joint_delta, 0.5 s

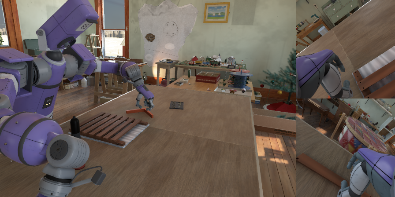R joints 109 48 -77 51 44 -88 96, 608 -533 796, 0 0 -100, -3 -100 0, 22, tips 17 21 106, 17 73 107, 7 44 74, -10 40 66. L joints 85 73 -52 129 59 -76 52, 464 255 842, -12 -3 -99, -99 3 12, 15, tips 17 -26 107, 17 -68 108, 6 -44 74, -10 -40 66. Torso joints 310. Base. Camera 905 -724 1237, -37 88 -29, 92 40 2

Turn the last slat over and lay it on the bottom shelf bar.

R474461501438490541496499i500500500m500500499r500500500 Lt500500500i500500500m500500499r500500500 B500500500
